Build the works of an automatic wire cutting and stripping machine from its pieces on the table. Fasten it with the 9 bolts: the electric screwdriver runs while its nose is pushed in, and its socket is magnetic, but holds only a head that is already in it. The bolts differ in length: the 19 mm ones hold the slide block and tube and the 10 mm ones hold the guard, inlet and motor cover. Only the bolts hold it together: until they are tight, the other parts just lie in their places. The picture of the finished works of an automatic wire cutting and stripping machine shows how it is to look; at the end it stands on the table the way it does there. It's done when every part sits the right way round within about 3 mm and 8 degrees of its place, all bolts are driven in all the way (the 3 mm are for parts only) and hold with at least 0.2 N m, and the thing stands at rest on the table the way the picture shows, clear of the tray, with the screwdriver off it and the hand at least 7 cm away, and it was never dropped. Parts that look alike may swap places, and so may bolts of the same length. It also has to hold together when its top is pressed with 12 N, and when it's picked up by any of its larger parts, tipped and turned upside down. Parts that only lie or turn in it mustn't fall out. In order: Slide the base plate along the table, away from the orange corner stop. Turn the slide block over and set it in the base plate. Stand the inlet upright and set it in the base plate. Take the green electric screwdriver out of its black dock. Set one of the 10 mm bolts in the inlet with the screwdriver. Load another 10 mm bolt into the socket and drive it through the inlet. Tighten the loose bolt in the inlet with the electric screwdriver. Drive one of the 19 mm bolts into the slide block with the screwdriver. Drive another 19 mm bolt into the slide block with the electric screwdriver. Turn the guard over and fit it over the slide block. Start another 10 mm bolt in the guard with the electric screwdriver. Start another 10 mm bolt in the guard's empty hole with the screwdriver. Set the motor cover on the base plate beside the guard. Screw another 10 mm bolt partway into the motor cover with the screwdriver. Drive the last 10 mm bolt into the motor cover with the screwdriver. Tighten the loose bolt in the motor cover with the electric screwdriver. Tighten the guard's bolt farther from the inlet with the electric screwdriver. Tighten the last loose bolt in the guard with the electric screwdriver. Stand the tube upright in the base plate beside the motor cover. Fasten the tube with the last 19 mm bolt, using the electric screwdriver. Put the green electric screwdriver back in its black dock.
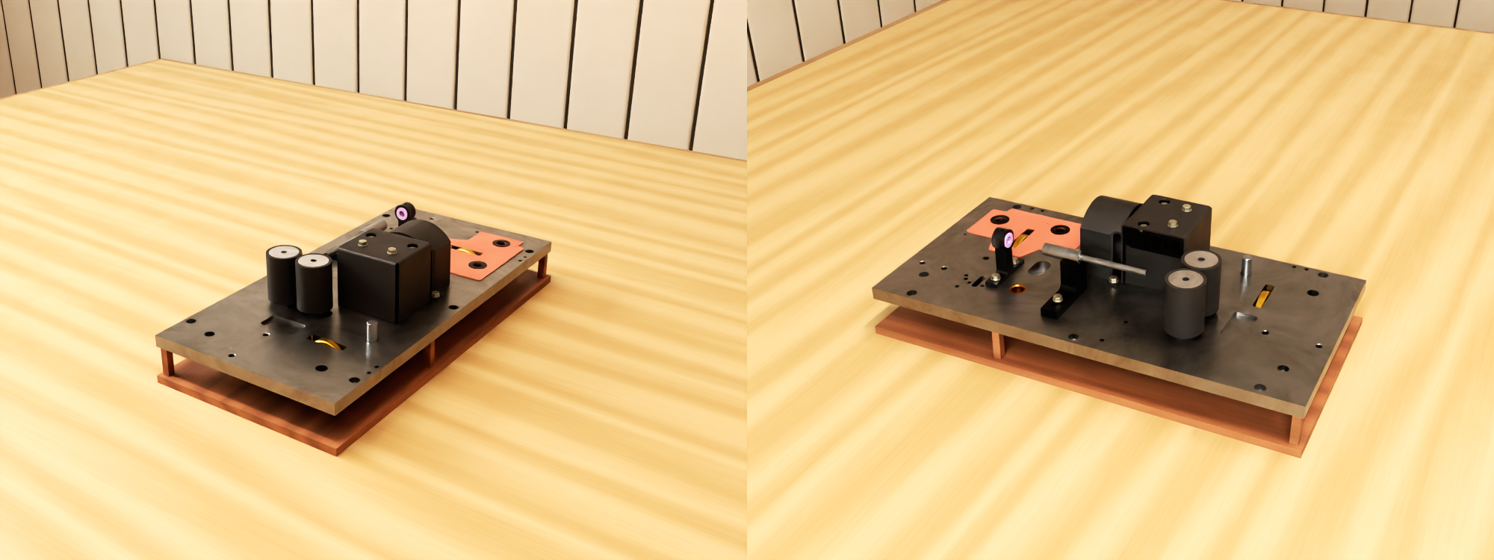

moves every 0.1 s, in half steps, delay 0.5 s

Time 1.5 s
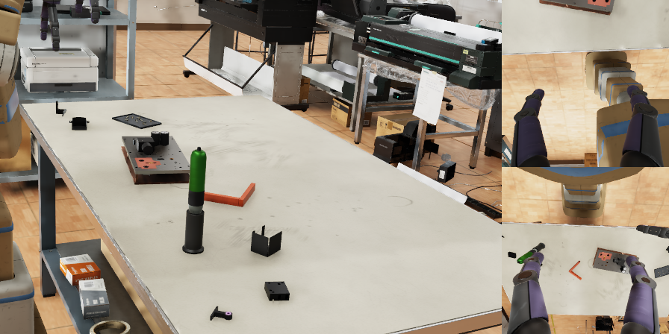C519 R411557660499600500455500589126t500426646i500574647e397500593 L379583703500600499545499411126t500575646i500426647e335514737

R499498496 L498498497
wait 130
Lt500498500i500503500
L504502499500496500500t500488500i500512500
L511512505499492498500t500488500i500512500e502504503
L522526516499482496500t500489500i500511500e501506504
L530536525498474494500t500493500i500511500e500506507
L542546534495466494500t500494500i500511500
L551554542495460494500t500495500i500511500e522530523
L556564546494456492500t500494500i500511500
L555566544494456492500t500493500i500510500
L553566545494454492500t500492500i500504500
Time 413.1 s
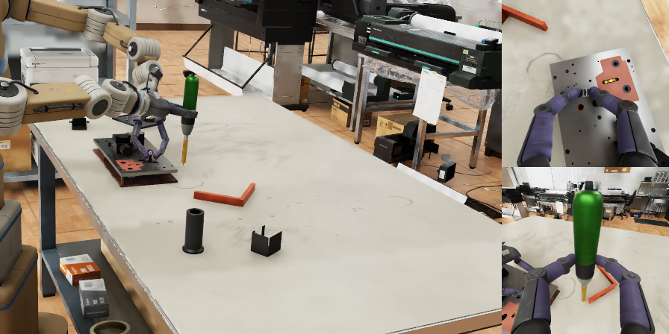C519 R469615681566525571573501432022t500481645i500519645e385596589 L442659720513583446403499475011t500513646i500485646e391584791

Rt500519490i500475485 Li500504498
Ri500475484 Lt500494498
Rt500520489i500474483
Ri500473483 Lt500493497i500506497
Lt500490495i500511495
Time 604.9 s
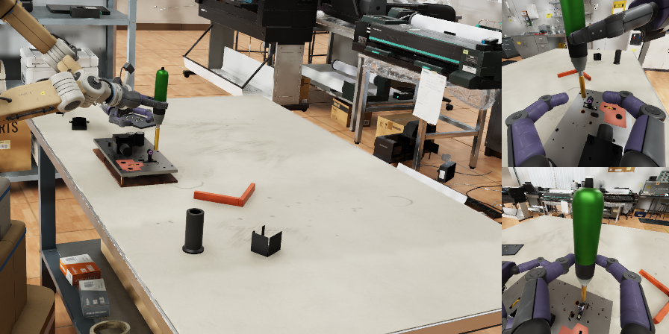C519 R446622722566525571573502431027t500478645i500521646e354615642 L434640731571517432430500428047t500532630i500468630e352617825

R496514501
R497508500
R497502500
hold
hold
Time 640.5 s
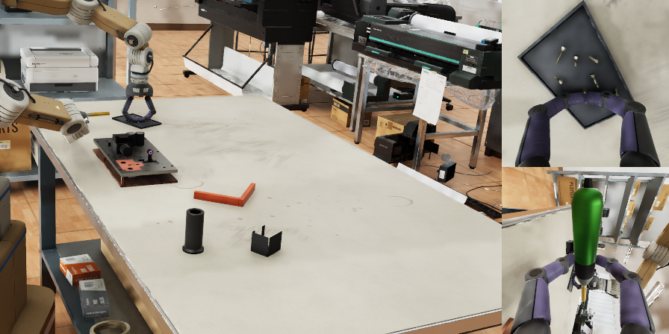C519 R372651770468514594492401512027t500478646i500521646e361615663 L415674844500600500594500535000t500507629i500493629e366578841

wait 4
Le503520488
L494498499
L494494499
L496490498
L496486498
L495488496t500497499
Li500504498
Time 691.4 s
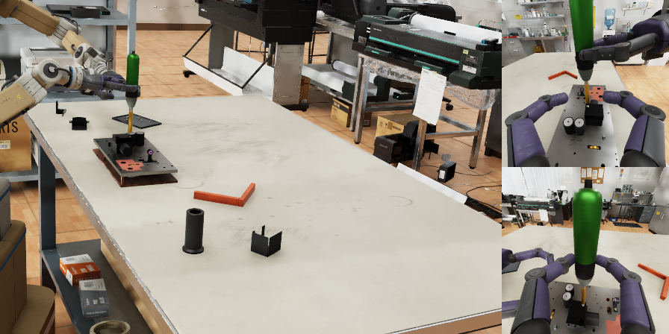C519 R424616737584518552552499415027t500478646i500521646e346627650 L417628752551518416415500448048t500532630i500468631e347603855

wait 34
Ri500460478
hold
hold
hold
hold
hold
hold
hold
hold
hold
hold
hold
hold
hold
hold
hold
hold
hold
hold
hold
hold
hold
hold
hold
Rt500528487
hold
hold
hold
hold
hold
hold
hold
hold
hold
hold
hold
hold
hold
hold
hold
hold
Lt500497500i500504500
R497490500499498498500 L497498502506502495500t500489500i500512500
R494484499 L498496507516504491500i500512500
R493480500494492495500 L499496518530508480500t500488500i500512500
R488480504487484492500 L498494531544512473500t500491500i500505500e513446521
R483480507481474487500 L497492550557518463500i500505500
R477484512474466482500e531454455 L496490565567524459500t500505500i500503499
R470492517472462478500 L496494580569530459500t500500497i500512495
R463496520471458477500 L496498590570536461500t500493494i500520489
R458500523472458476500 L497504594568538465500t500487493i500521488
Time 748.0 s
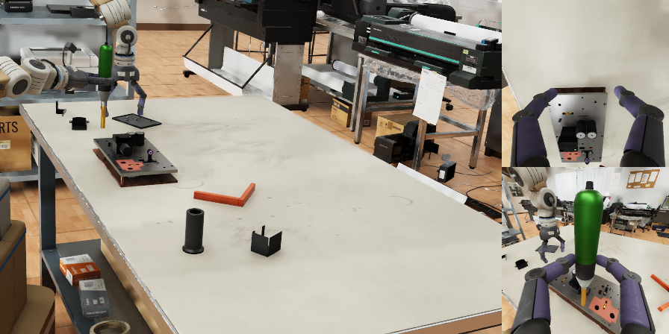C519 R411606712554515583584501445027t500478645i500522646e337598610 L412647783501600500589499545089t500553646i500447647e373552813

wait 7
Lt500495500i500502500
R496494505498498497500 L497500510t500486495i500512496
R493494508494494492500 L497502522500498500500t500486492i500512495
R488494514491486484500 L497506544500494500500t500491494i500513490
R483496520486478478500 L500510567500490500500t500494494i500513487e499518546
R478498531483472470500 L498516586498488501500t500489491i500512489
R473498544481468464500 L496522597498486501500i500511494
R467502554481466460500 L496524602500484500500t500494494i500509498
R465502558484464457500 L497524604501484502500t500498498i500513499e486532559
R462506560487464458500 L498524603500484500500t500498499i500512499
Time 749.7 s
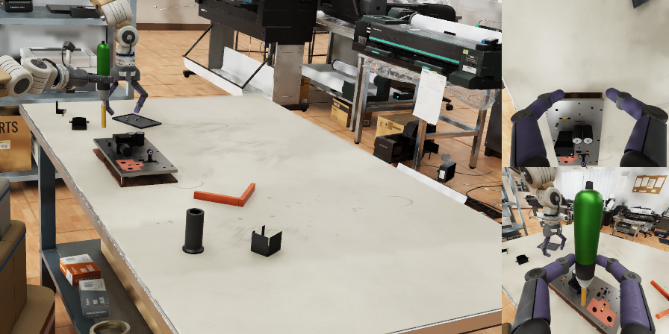C519 R409606714549515586587492451027t500478645i500522646e338598611 L412649788501600500588499547060t500539639i500462639e372552817

R457510566488462457500 L498524606500484500500t500495500i500505500
R454512569490464455500e539504543 L497520608502484499500t500489500i500504500e483530545
R448522571493464456500 L497522614503484500500t500497499i500503498
R447532573494464455500 L495522608501486502500t500493496i500513493
R448542575497464455500 L496518592500488500500t500489493i500521487e490530520
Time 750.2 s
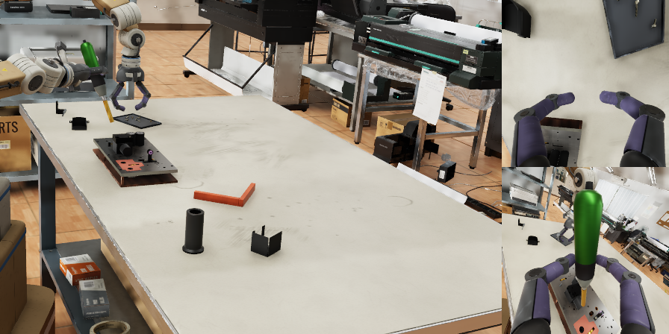C519 R401608726528516595588456481027t500478645i500522646e345599615 L412655813500600499581501558032t500528630i500480631e370557834

R450544574500464456500 L495512568502490499500t500486493i500522487
R454548569503466456500 L496508542502492499500t500489496i500512494
R458554565505466456500 L497504520t500502504i500486509
R463564562508466457500 Lt500503505
R466574555508466457500
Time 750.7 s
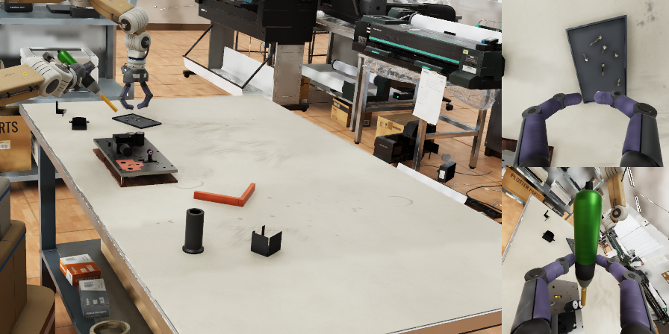C519 R389614745503516599565425511027t500478645i500522646e354602627 L412661841499600499573501569012t500519628i500491627e365565846

R468582548511466457500
R473580537512470462500
R480574527511474467500i500460477
R486556515508482477500
R491538509505488484500
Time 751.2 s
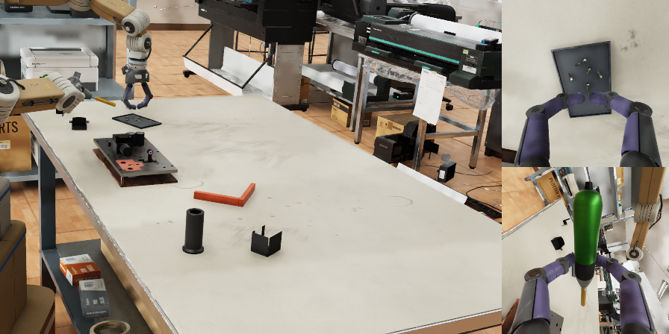C519 R377630762478515596526406521027t500478645i500521646e362607644 L412664849499600499570501572008t500514629i500489629e363568849

R495520504503494490500
Rt500528488i500461478
hold
hold
hold
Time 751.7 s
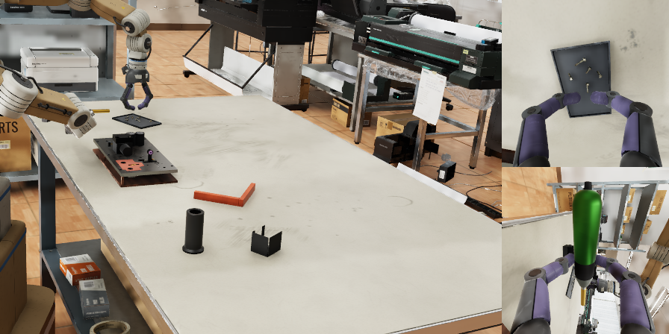C519 R371649770460514590494401513027t500477645i500521646e366609664 L412664849499600500570501572013t500515630i500486631e363568849

hold
hold
hold
hold
hold
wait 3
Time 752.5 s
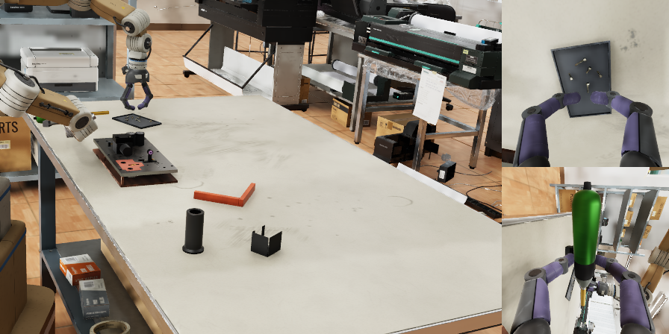C519 R371651771459515590491401513027t500477646i500520645e366609667 L412664849499600500570501572013t500515630i500486631e363568849

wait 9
Ri500462479
hold
hold
hold
hold
L499498498t500498499i500502499
L499504498t500495498i500506497
L500514497500498500500t500493496i500511494
L502522496500496500500t500491495i500514492
L502526496t500493496i500511494
Rt500529487 L503528498502498499500t500503504i500494505
L502528499502498499500t500504504
L500520497
L498512497
L495504496
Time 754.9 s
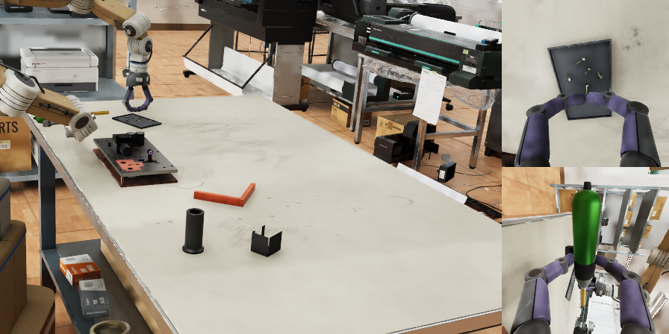C519 R371651771459515590491401513027t500477646i500520645e366609667 L413667849499600499569501573000t500509627i500495626e364571847

L496500498
hold
hold
hold
hold
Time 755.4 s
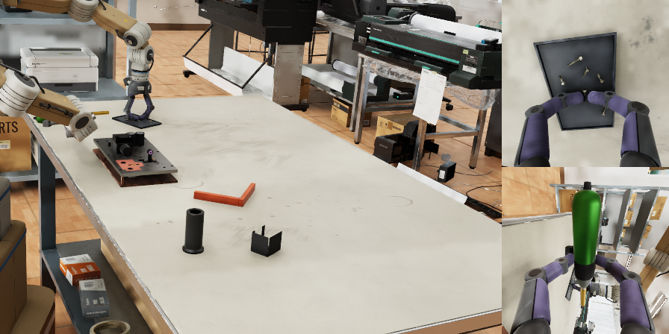C519 R371651771459515590491401513027t500477646i500520645e366609667 L414674849499600500568501574006t500512630i500489631e366576843

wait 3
Lt500501501
hold
Lt500495501i500504501
hold
Li500505500
L493500498t500497500i500505500
Lt500500499i500502498
L494500499t500499498i500504497
hold
Lt500498499
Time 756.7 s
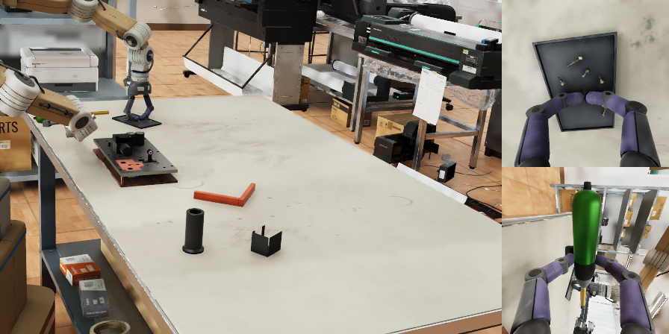C519 R371651771459515590491401513027t500477646i500520645e366609667 L414674849500600500568500574000t500508630i500491630e366576843

Li500504499
hold
hold
hold
Ri500462480 L496500498
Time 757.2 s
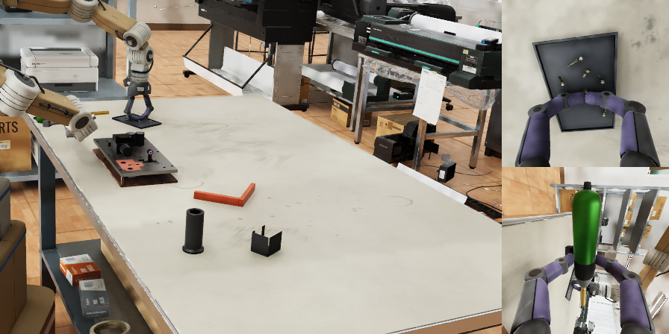C519 R371651771459515590491401513027t500477646i500520645e366609667 L414674849500600500568500574000t500507628i500493629e366576843

hold
hold
Le501520492
hold
hold
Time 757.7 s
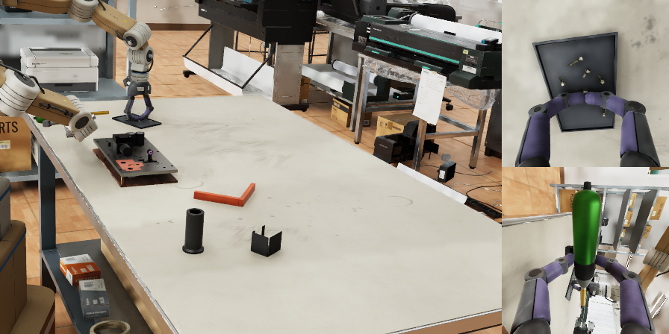C519 R371651771459515590491401513027t500477646i500520645e366609667 L414674849500600500568500574000t500507629i500493630e366576843

L493496498500500500500t500498500
L493492498
L494488499
L496486498t500497499i500505498
Li500505497
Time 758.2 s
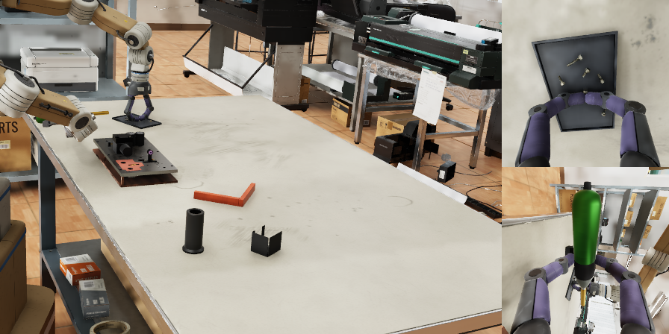C519 R371651771459515590491401513027t500477646i500520645e366609667 L414674849500600500568500574000t500507628i500493629e366578843

hold
Lt500497498
hold
hold
hold
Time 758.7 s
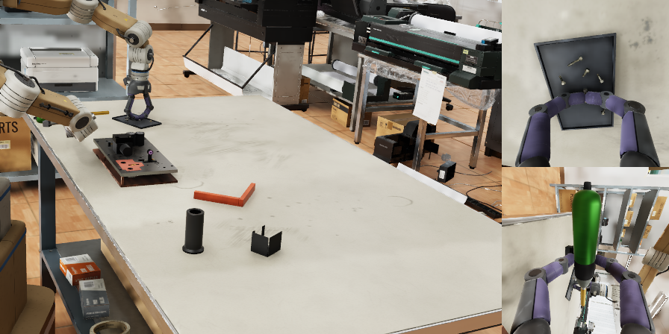C519 R371651771459515590491401513027t500477646i500520645e366609667 L414673849500600500568500574000t500507629i500494630e365577844

hold
hold
hold
hold
hold
hold
hold
hold
Ri500463480
hold
hold
hold
Rt500529486
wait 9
L496492498
L496484498500498500500
L494472495500494500500
L493458490500486500500
L489444481500474500500
L485430466500462500500
L481424450500452500500e492458513
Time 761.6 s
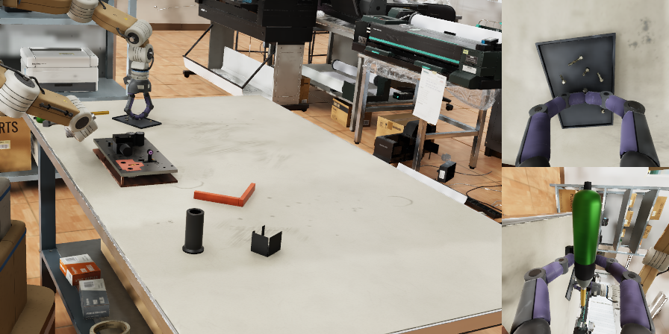C519 R371651771459515590491401513027t500477645i500520645e366609667 L414672849500600500568500574000t500507630i500494630e365577844

Re503492508 L479424434500444500500e497450502
L478434422498440501500e503448490
Re506506498 L472448414500438503500e507454482
L473452408498438501500e512454472
L466470406500436503500e514470468
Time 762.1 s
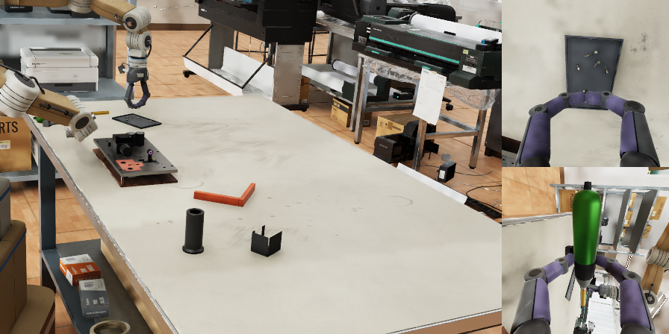C519 R371651771459515590491401513027t500477645i500520645e366609667 L412659844501600500550500587000t500507629i500494630e363570849

Ri500463481 L471474402498436501500e519472459
L472490404500438503500
L483500406498444501500e527502446
L491518413498454501500e528508437
L501526427500470500500
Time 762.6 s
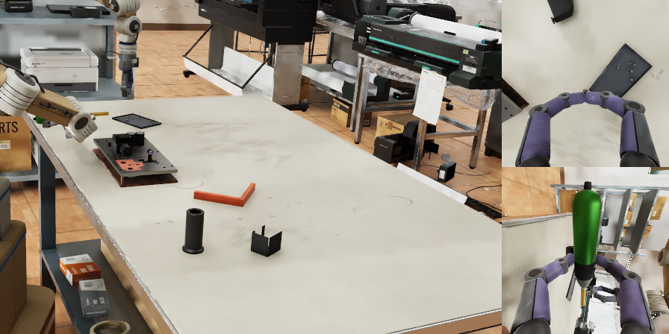C519 R371651771459515590491401513027t500477645i500520645e366608667 L407645824501600500498500600000t500507629i500494630e362557849

L510528443500482500500
L513526463
L511518477
L504508492
L500500497
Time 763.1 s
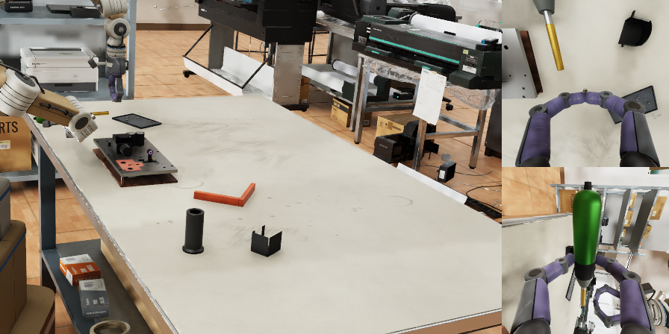C519 R371651771459515590491401513027t500477645i500521646e367609667 L403646800500600501452499588000t500507629i500494630e368554837

hold
hold
hold
hold
hold
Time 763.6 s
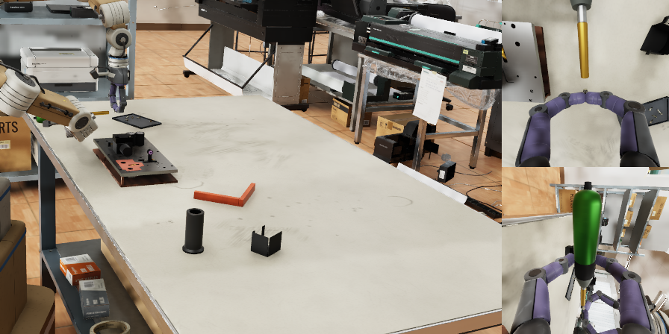C519 R371651771459515590491401513027t500477645i500521646e367609667 L405652793499600501448499585000t500507629i500494630e371558828

hold
L497498500500498500500
Rt500529486
hold
hold
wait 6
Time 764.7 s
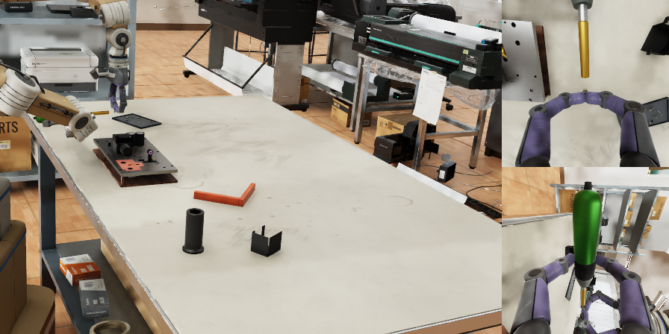C519 R371651771459515590491401513027t500477645i500521646e367609667 L406652793500600501447499585000t500507629i500494630e371559828

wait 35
L493498498
L487500492
L480502490
L481502491
L486500495
L492498496
L493498498
L495496496
hold
hold
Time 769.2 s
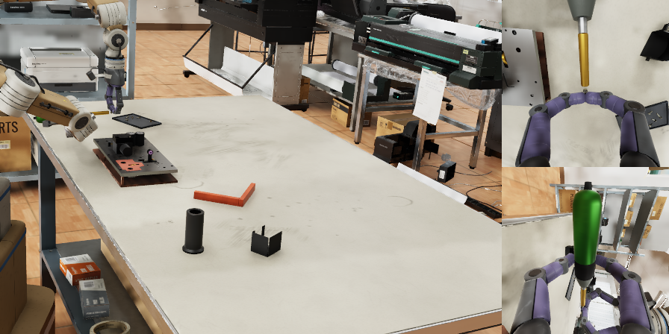C519 R371651771459515590491401513027t500477645i500521646e367609667 L403652792500600501447499585000t500507629i500494630e371559829

hold
hold
hold
hold
hold
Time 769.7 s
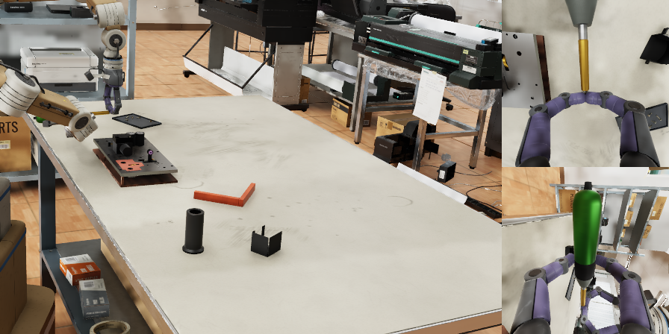C519 R371651771459515590491401513027t500477645i500521646e367609667 L402652791500600501447499585000t500507629i500494630e371559829

hold
L496496498
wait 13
L496496498
L494496499
L493496498
L490498497
R499496498494500495500
R498492501481500487500
R497490502471500481500
R498490501466500478500
R498490501463500477500t500529486
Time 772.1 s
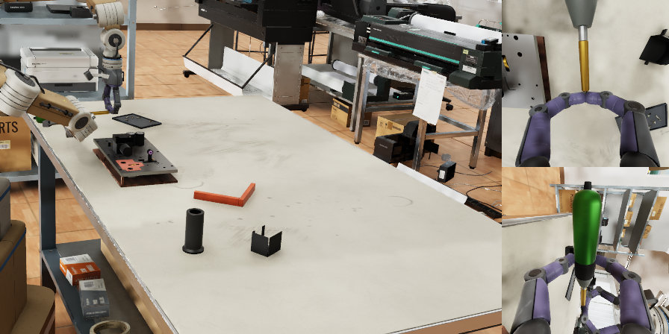C519 R371651771459515590491401513027t500477645i500521646e367609667 L401652791500600501447499585000t500507629i500494630e371559829

R497490502465500479500
R497490502465500479500
R497492502465500479500
R497490502463500477500
R495490504463502477500
